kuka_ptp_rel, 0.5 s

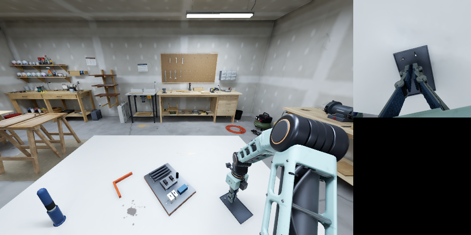R joints 37 39 18 107 -20 37 -32, 468 -183 39, 0 0 -100, 44 -90 0, 6. Torso joints 307. Base. Camera 13 135 721, 93 0 -37, 0 -100 0

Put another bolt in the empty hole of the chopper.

PTP_REL {A1 2.89, A2 0.87, A3 3.40, A4 0.34, A5 -3.98, A6 0.19, A7 -12.85}
GRIP(0.0)
